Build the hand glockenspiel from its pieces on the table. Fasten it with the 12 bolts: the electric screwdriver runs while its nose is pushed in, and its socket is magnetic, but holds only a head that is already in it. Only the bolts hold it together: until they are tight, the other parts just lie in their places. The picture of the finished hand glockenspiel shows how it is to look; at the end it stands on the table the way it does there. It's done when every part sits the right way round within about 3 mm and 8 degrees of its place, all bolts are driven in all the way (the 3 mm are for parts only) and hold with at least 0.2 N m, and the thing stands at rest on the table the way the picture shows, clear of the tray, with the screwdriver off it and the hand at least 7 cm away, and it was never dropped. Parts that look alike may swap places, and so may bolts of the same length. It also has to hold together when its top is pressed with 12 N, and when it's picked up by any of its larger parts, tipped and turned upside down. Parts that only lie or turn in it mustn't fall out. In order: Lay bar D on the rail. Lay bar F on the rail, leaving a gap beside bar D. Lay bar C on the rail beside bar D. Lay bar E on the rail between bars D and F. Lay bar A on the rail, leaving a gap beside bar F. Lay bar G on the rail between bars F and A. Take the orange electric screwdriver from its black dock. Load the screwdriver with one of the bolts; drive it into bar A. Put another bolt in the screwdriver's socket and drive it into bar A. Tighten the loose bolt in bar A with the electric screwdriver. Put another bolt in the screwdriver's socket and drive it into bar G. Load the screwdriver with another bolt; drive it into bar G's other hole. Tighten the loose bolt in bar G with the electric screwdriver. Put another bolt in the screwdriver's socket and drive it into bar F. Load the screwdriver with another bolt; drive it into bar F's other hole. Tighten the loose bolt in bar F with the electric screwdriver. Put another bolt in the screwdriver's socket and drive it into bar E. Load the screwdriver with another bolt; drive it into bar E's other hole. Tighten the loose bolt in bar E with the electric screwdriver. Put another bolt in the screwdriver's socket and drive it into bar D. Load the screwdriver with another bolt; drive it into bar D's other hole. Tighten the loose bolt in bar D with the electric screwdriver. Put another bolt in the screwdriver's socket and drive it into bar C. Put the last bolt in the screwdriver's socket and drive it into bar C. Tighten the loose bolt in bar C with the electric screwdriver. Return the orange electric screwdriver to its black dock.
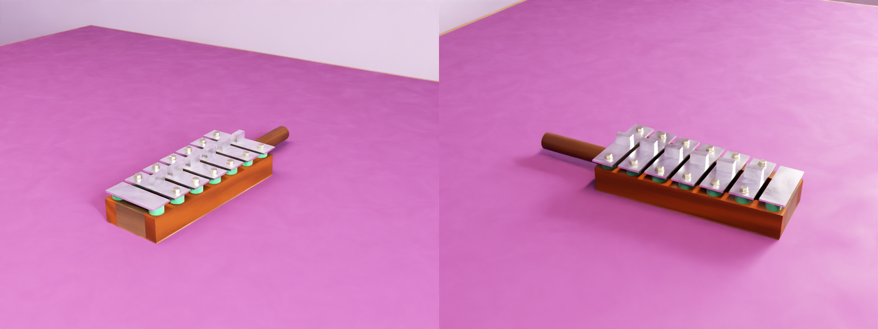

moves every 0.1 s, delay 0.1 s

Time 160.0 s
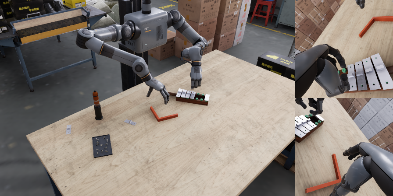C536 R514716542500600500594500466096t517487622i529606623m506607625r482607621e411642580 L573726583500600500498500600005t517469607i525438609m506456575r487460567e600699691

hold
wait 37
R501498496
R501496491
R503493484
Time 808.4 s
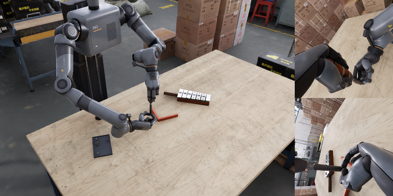C536 R504727517537491592584546471000t518540607i525554608m506545566r487542558e394677512 L503696515500600500486500599021t517476623i525439624m506437625r486458556e515674624

hold
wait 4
Le470525493
hold
hold
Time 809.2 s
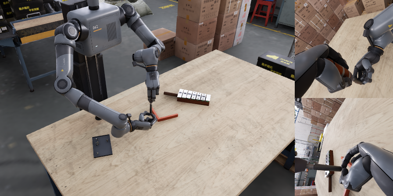C536 R504727517537491592584546471000t518540607i525554608m506545566r487542558e394677512 L503696515499600500486500599021t517476623i525439624m506437625r486458556e507680622

hold
hold
hold
Li499514495
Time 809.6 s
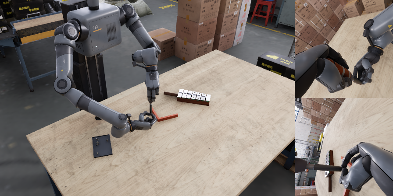C536 R504727517537491592584546471000t518540607i525554608m506545566r487542558e394677512 L503696515500600500486500599021t517476623i525439624m506437625r486458556e507680622

hold
hold
hold
hold
hold
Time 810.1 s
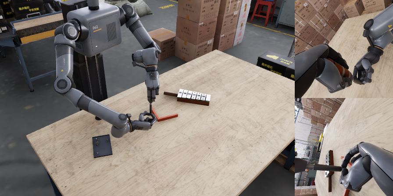C536 R504727517537491592584546471000t518540607i525554608m506545566r487542558e394677512 L503696515500600500486500599021t517476623i525439624m506437625r486458556e507680622

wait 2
R500500500
R500501501
R500503501
R500505500i500497498
R499505499t500501500m500499501r500500501
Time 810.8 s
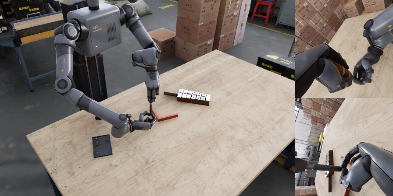C536 R504728517537491592584546471000t518540607i525553608m506545566r487542558e395678513 L503696515500600501486499599021t517476623i525439624m506437625r486458556e507680622

R499505498
R498505496m500500502
R498503494i500500501r500500501
R498502495m500500501
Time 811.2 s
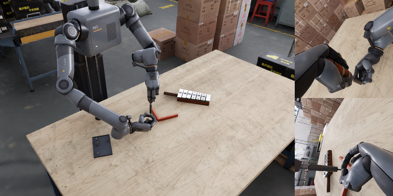C536 R503730515537491592584546471000t518540607i524552607m506544567r487542559e396678513 L503696515500600500486500599021t517476623i525439624m506437625r486458556e507680622

R500500501t500501499m500500501
Rt500502499i500499499r500500501
Ri500499499
hold
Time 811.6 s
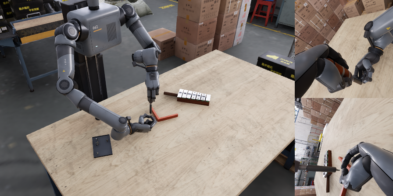C536 R503730515537491592584546471000t517541607i524552608m506544568r487542560e396678513 L503696515500600500486500599021t517476623i525439624m506437625r486458556e507680622

Rt500501500
hold
hold
hold
hold
hold
hold
hold
hold
hold
hold
Lm500518491
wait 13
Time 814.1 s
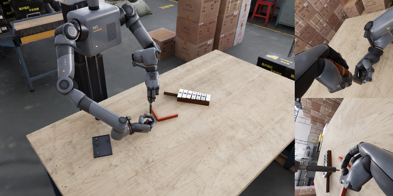C536 R503730515537491592584546471000t517541607i524552608m506544568r487542561e396678513 L503696515500600500486500599021t517476623i525439624m506437625r486458556e507680622

hold
R499500498 L500497501
R496500493t500499500i500501500m500499502r500499502 L500491501
R492500487498498501500t500496500i500504501m500499505r500499504 L503487503500499500500
R486501482494495502500t500492501i501508501m500500506r500499505 L512489511500498500500
R480502480490491503500 L521493520500496500500
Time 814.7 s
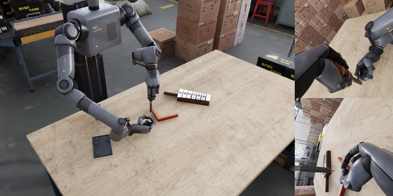C536 R501731511535494593584547471000t517539607i525555608m506543572r487541564e397677512 L504693516500600500485500599021t517476623i525439624m506437625r486458556e509680623

R476501484484485504500r500500502 L528498528500494500500
R474500488480482504500t500498500 L532501533500493500500
R472499490478480503500 L533504535500493500500
R471500490477480502500e492479485 L533504535500493500500
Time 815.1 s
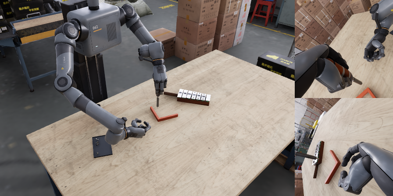C536 R489732504514519597587545479002t517533608i525560609m506544575r487541566e396669506 L517693528500600500476500597021t517476623i525439624m506437625r486458556e511682636

R471500490477480500500 L533503534500492500500
R471500492478480498500 L534502534501492499500
R470500493478480496500 L534502534501493499500
R469501492478480495500 L533502534500493500500
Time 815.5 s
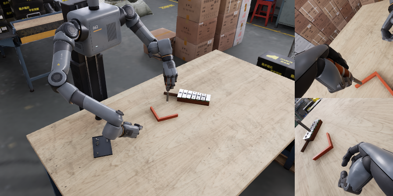C536 R475733500486551585592539491003t517533608i525560609m506544575r487541566e389661501 L532694543500600500465500594021t517476623i525439624m506437625r486458556e512683649

R470501492479480493500 L533503534500493500500
R470500493480480491500 L534503533501493500500
R469501494480480490500 L534502533501492499500
R468502493481481489500e470482500 L533502533500492499500
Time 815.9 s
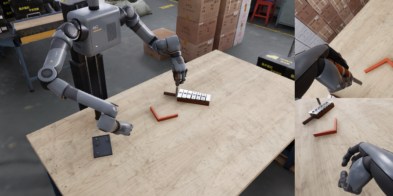C536 R461735495472577557596527509003t517533608i525560609m506544575r487541566e377655500 L547696558500600500455500589021t517476623i525439624m506437625r486458556e511683660

R468502493483481487500 L531503531500493500500
R467502493483480486500 L528504528500494500500
R467502493484480485500 L522507522500495499500
R467502493486481484500 L515511515501497499500
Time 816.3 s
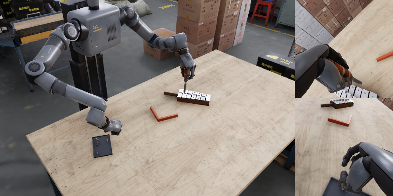C536 R447736491478594525594514533003t517533608i525560609m506544575r487541566e363647502 L560698571500600499446501584021t517476623i525439624m506437625r486458556e510682668

R469503493489483484500 L507513508
R473505493491485486500 L502511503500499500500
R479511494493488489500
R486515496496492492500
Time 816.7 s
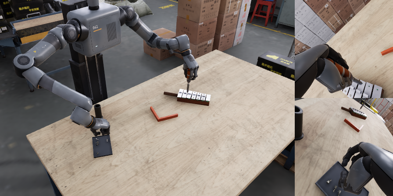C536 R435738487496600505584500554003t517533608i525560609m506544575r487541566e353643506 L563703575500600500444500583021t517476623i525439624m506437625r486458556e508683670

R493516499498496496500
R497513500
R499507501500499500500
hold
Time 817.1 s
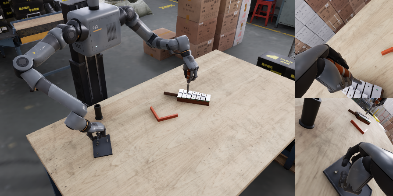C536 R433744487501600503581497558003t517533608i525560609m506544575r487541566e353647507 L563703574501600500444500583021t517476623i525439624m506437625r486458556e508683670

hold
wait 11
Lt504467488
hold
hold
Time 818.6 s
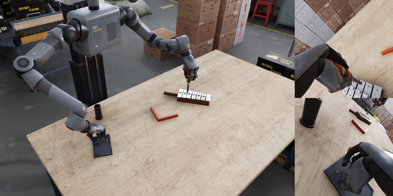C536 R433745487501600503581497559003t517533608i525560609m506544575r487541566e353647507 L563703574501600500444500583021t517476623i525439624m506437625r486458556e508683670

hold
hold
hold
hold
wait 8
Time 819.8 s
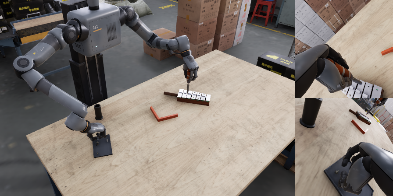C536 R433745487501600503581497559003t517533608i525560609m506544575r487541566e353647507 L563703574501600500444500583021t517476623i525439624m506437625r486458556e508683670

hold
hold
hold
hold
Lt503467488
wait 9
L501500500
L503500499
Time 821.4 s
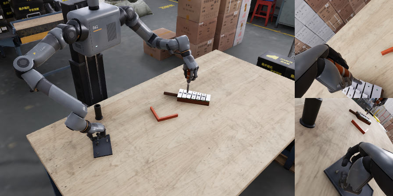C536 R433745487501600503581497559003t517533608i525560609m506544575r487541566e353647507 L563703574501600500444500583021t517476623i525439624m506437625r486458556e508683670

L504500498
L505500497
L504500498
hold
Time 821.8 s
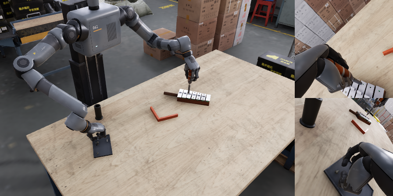C536 R433745487501600503581497559003t517533608i525560609m506544575r487541566e353647507 L565704573500600500444500583021t517476623i525439624m506437625r486458556e509682668

hold
hold
hold
hold
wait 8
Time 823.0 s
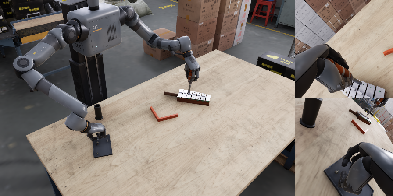C536 R433745487501600503581497559003t517533608i525560609m506544575r487541566e353647507 L565704573501600500444500583021t517476623i525439624m506437625r486458556e509682668

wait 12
Lm500519491
hold
hold
hold
hold
hold
hold
hold
L500499500
L500501500
L500504499500501499500
